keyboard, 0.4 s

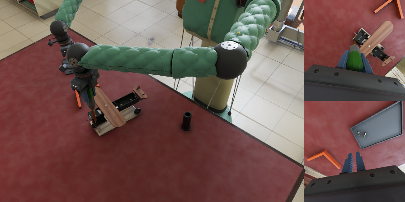R -438 972 1167, 18 98 -11, -10 13 99, 12. L -252 793 738, 0 100 -1, 48 1 88, 33. Camera 1057, 0 74 67, 100 0 0

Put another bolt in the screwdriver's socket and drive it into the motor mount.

R> a25 f21 w27 i7 e21 j7 L> a1 f1 x13
